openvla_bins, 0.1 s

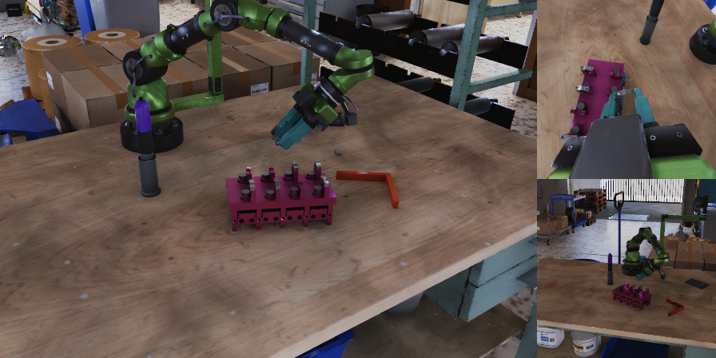R 29 -89 1122, -71 66 23, -36 -63 69, 30. Camera 631, 2 -87 -49

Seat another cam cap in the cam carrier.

127 132 124 118 138 132 71
